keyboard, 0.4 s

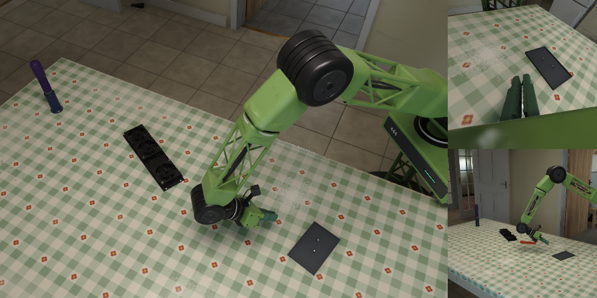R 161 1025 556, 84 52 11, 38 -43 -82, 6. Base. Camera 1084, 0 78 63, 100 0 0

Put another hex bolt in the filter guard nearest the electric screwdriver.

> a73 r14 w47 k18 q9 j6 x6
